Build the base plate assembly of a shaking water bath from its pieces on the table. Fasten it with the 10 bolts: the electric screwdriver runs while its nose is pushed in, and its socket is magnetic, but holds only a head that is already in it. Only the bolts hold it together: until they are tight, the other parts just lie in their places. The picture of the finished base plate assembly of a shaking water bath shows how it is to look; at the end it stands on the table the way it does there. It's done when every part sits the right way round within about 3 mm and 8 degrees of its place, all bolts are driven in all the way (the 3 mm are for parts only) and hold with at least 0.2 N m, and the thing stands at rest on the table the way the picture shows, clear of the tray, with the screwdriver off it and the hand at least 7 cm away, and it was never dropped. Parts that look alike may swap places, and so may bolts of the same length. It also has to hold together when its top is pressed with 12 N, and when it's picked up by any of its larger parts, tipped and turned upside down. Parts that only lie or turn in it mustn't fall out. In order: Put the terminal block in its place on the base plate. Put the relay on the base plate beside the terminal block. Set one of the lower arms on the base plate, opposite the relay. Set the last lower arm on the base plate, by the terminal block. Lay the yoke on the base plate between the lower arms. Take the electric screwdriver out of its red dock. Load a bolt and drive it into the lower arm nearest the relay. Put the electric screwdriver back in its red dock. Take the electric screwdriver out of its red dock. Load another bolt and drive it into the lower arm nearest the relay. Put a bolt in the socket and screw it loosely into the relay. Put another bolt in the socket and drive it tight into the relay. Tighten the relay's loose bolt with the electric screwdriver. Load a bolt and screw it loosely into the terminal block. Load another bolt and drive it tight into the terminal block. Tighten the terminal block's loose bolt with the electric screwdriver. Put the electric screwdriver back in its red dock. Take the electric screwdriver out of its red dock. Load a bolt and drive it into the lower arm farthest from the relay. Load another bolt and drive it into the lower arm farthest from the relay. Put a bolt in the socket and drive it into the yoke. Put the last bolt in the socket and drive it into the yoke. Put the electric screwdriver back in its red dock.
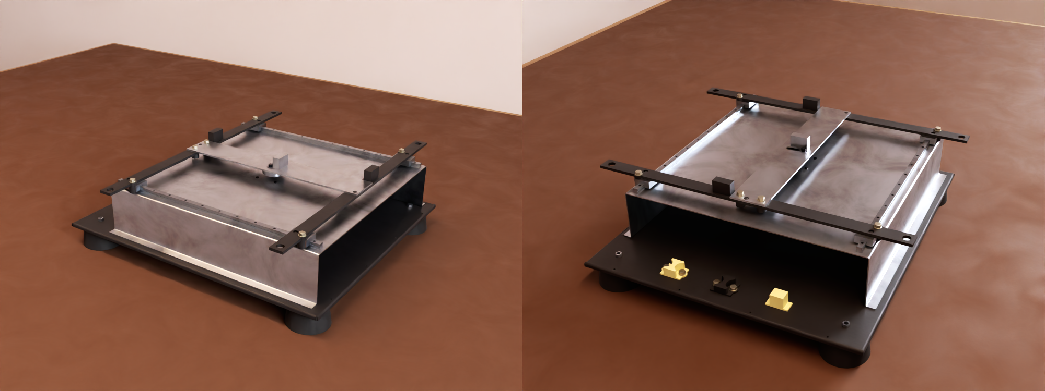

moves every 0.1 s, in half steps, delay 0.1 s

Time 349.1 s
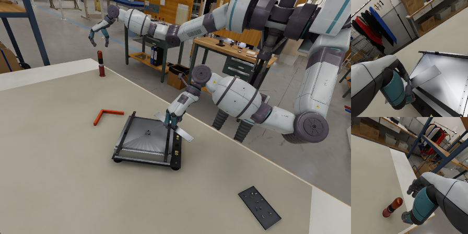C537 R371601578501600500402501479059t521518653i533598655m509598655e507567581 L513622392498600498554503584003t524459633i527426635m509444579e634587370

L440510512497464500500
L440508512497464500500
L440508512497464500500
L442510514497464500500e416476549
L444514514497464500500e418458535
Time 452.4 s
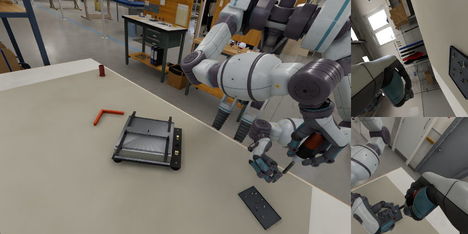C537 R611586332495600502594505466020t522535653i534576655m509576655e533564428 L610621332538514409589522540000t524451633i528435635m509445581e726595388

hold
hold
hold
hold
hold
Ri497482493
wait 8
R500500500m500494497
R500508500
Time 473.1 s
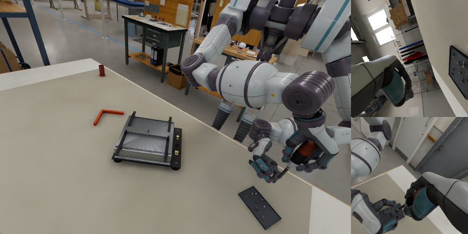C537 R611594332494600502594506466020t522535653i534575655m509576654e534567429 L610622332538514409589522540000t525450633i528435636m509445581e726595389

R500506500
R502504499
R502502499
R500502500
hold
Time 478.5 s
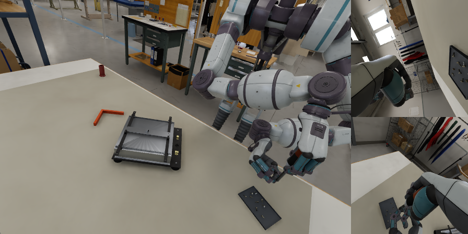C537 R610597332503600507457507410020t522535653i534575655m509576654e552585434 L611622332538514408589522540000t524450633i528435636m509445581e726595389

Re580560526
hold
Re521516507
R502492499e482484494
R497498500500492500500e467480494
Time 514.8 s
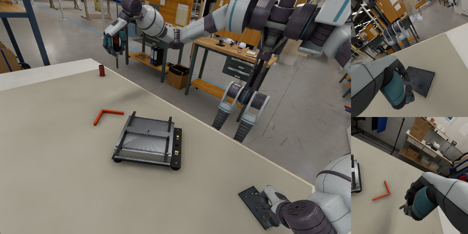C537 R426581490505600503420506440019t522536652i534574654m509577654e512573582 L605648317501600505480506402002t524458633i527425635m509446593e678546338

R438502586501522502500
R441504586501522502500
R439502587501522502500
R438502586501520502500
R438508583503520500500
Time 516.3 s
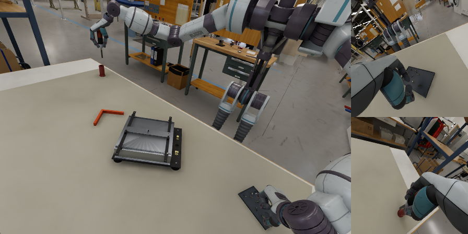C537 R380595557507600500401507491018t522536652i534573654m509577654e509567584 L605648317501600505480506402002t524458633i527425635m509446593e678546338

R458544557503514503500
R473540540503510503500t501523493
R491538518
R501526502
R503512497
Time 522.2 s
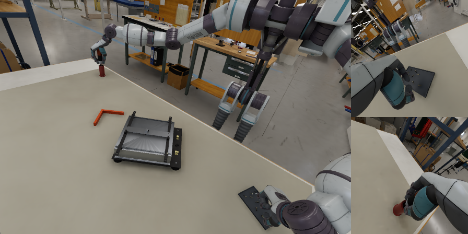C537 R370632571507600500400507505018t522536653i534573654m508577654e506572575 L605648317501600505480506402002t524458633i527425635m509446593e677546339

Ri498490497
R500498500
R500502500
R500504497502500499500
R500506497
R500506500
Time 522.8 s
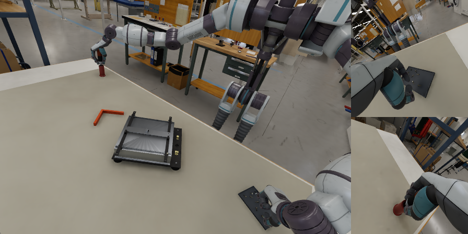C537 R370633571508600501400508505018t522536653i534573655m508577654e506572575 L605648317501600505480506402002t524458633i527425635m509446593e677546339

R500506500
R500504500
R502504499
R502504499
R500498500
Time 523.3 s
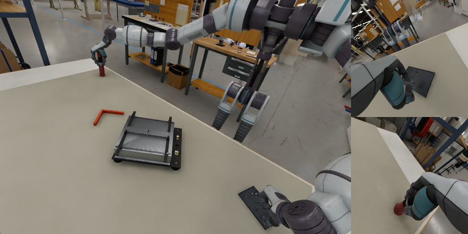C537 R370635571508600501400508505018t522536653i534573654m508577654e506572574 L605648317501600505480506402002t524458633i527425635m509446593e677546339

hold
R500498500
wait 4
R500500500t501517495i498492497m500491496
Rt500506499i499497499m500497499
Rt500499500i500501500m500501500
hold
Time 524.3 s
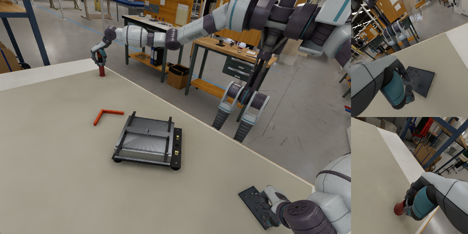C537 R370635571508600501400508505020t521535653i534573654m508577654e506572574 L605648317501600505480506402002t524458633i527425635m509446593e677546339

Ri500501500m500501500
Rt500500499i500502500m500501500
Rt500498499i500504500m500503499
Rt500494500i500511500m500507499
Rt500490500i500516499m500512499
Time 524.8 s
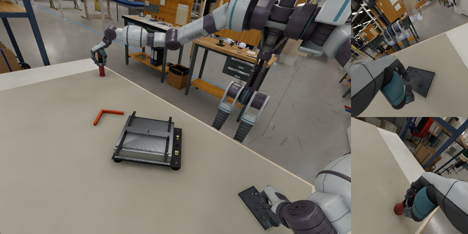C537 R370635571508600501400508505027t521532652i534577654m508580654e506572574 L605648317501600506480506402002t524458633i527425635m509446593e677546339

Rt500487500i499517500m501514500
Rt500489500i500513500m501511500
R502500499t500492501i500509501m501508501
Rt500497501
R500500500i500502500
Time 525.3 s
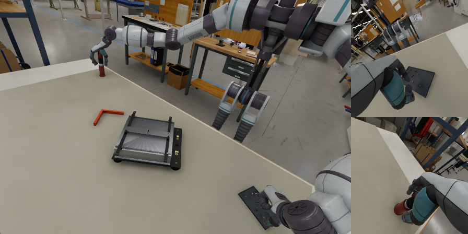C537 R370635571508600501400508505060t521517653i534597655m509597654e506572574 L605648317501600506480506402002t524458633i527425635m509446593e677546339

Rt500501500
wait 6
R500492500
R500480500
R500464500
R500446500
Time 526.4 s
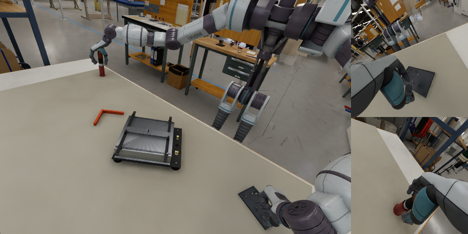C537 R370632571508600501400508505061t521517653i534598654m509598655e506572575 L605648317501600505480506402002t524458633i527425635m509446593e677546339

R500430500
R500420500
R501412502
R503412503
R504428512498500501500
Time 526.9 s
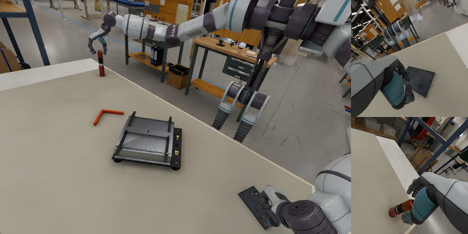C537 R370611571507600501400507505061t521517653i534598654m509598655e505567579 L605648317501600506480506402002t524458633i527425635m509446593e678546339

R507446525498500507500
R512472531499500508500
R514490530499500508500
R509498521
R502502509498500501500
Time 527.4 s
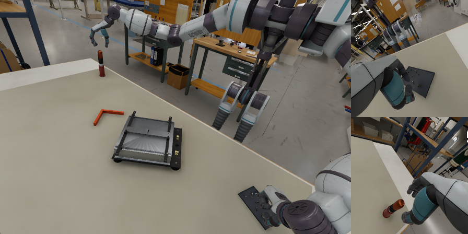C537 R373601578501600500400501505061t521517653i534598654m509598655e509567585 L605648317501600505480506402002t524458633i527425635m509446593e678546339

hold
hold
hold
hold
R501500502
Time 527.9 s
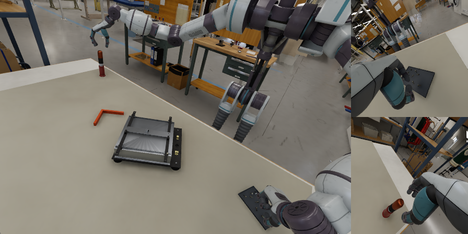C537 R372601578501600499400501505061t521517653i534598654m509598655e510567585 L605648317501600506480506402002t524458633i527425635m509446593e677546339

hold
hold
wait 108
R499502498
R495510494497500500500
R490522488493500501500
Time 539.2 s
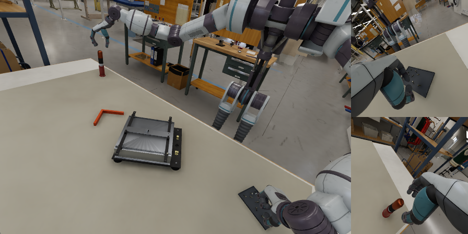C537 R372601578501600499400501505061t521517653i534598654m509598655e510567585 L605648317501600505480506402002t524458633i527425635m509446593e677546339

R486540483492500499500
R488556482490500498500
R494564487
R501570492
R503572495
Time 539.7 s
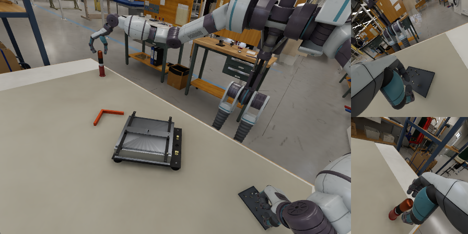C537 R370615574502600492400502505061t521517653i534598654m509598655e508570580 L605648317501600506480506402002t524458633i527425635m509446593e677546339

R502572496
R500566497
R501558494
R502540496
R499520498
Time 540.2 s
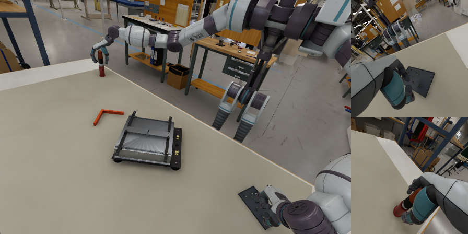C537 R370633572502600492400502505061t521517653i534598654m509598655e509575575 L605648317501600505480506402002t524458633i527425635m509446593e677546339

R500510500
R500506500
R499504498
hold
hold
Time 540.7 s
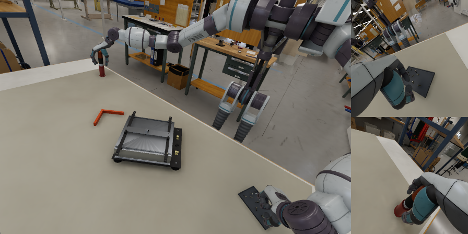C537 R370635572502600492400502505061t521517653i534598654m509598655e509576574 L605648317501600505480506402002t524458633i527425635m509446593e677546339

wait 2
Rt500503500i500498500m500497500
Rt500505500i500495500m500495500
Rm500495500
Rt500505500i500495500m500495500
Rt500504500i500495500m500495500
Rt500504500i500495500m500495500
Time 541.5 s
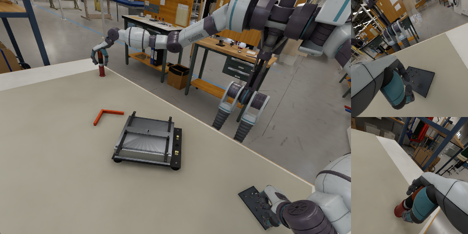C537 R370635572502600492400502505051t521522653i534593654m509593655e509576574 L605648317501600505480506402002t524458633i527425635m509446593e677546339

Rt500504500i500496500m500495500
Rt500504500i500496500m500495500
Rt500505500i500496500m500495500
Rt500505500i500496500m500495500
Rt500505500i500496500m500495500
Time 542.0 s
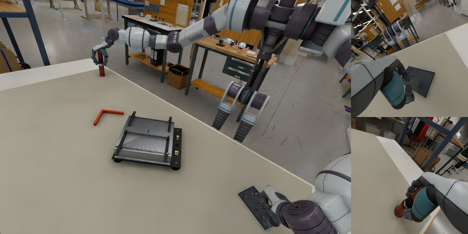C537 R370635572502600492400502505039t521527653i534587654m509586655e509576574 L605648317501600505480506402002t524458633i527425635m509446593e677546339

Rt500505500i500496500m500495500
Rt500501500i500496500m500495500
Ri500496500m500494500
Ri500496500m500499499
Ri500495500m500500499
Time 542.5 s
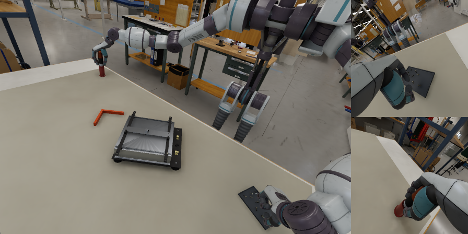C537 R370635572502600492400502505027t521531654i534580654m509578655e509576574 L605648317501600505480506402002t524458633i527425635m509446593e677546339

Ri500495500
Rt501509498i499498499m499495499
Rt501518495i499494497m499491497
Rt502527492i498490496m499487495
Rt502527492i498488496
Rm499488495
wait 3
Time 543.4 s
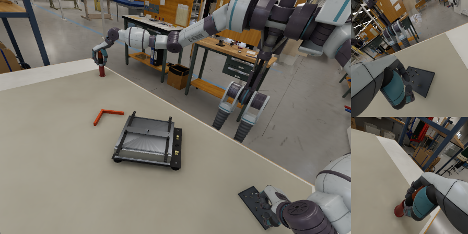C537 R370635572502600492400502505023t521534653i534577654m508577654e509576574 L605648317501600505480506402002t524458633i527425635m509446593e678546339

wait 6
R500494500
R500486500
R500470500m500488495
R502454499
R502440499t501525492
R500426497
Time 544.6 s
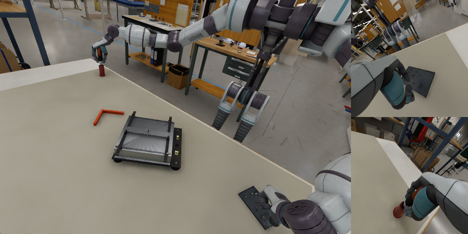C537 R370628572501600492400502505023t521534653i534577654m509577654e510575576 L604648317501600505480506402002t524458633i527425635m509446593e677546339

R500422497
R502426499
R500438500
R498454501
R500472503
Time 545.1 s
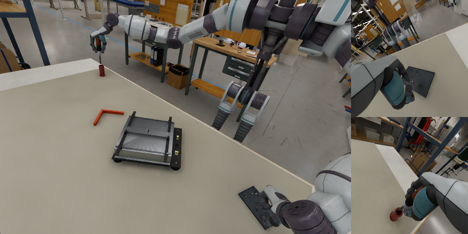C537 R370610572501600493400502505023t521534653i534577654m509577654e509571580 L605648317501600505480506402002t524458633i527425635m509446593e677546339

Re499492508
R500496500
hold
hold
hold
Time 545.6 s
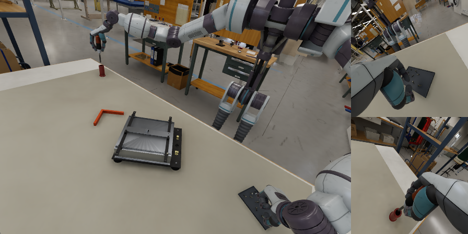C537 R370608572502600492400502505023t521534653i534577654m509577654e508569581 L604648317501600505480505402002t524458633i527425635m509446593e678546338

hold
hold
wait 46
Rt500525492
hold
L506506501
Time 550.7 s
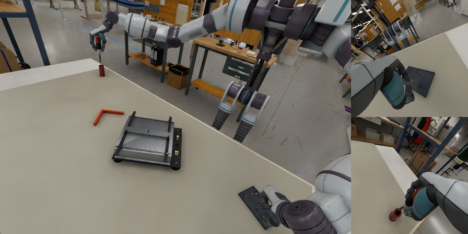C537 R370608572502600492400502505023t521534653i534577654m509577654e508569581 L605648317501600505480506402002t524458633i527425635m509446593e678546338

L513516503500502500500
L522530505500504500500
L529542507500504500500
L525544506500504500500
L513538503
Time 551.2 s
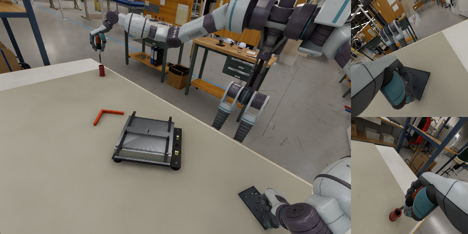C537 R370608572502600492400502505023t520534653i534577654m509577654e508569581 L610656318501600506477506403002t524458633i527425635m509446593e679549339

Rt502525492 L504526502e489506506
L501514502
L500506500
L503510503
hold
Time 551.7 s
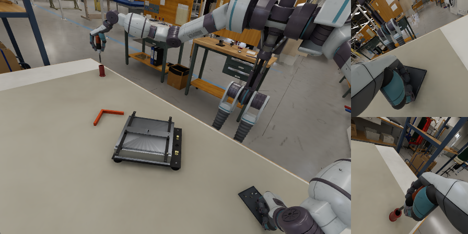C537 R370608572502600493400502505023t520534653i534577654m509577654e508568581 L611661318502600506477506403002t524458633i527425635m509446593e678551341

hold
hold
Ri498488496
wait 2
Lt500496500i500504500
Lt500495500i500505500
hold
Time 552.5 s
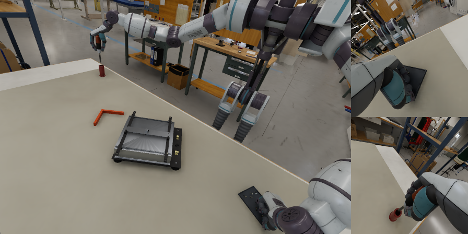C537 R370608572502600492400502505023t520534653i534577654m509577654e508569581 L611661318501600505477506403000t524456633i527427635m509446593e678552341

Lt500496500i501505500
Lt500497500i501505500
Rt502525493 Lt500497500
Lt500499500i499500500
Lt500498499i500502499m500500499
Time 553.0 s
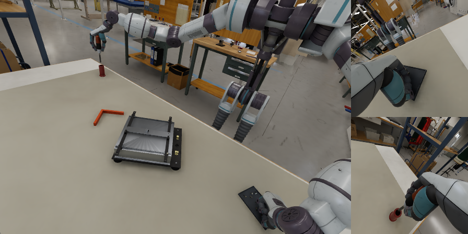C537 R370608572502600492400502505023t520534653i534577654m509577654e508569581 L611661318501600505477506403000t524451634i528434636m509446593e678552341

Lt501497498i501504498m500500496
Li501504498
L502498499m500500496
L502492499m500500496
Rt503525492 L500482500m500500496
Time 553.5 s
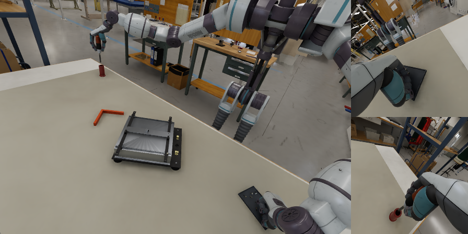C537 R370608572502600492400502505023t520534653i534577654m509577654e508569581 L611661318502600505477506403000t524451633i528435635m509446588e678551341

L499474498m500500496
L500472497m500500496
L502474499
L500482500m500499497
hold
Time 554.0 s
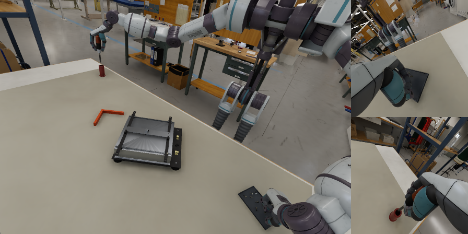C537 R370608572502600492400502505023t521534653i534577654m509577654e508569581 L611654318501600505477505403000t524451633i528435635m509446582e681548340

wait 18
Rt502525493
hold
hold
hold
hold
hold
hold
Li500502499
R505496496 L501498502498496501500
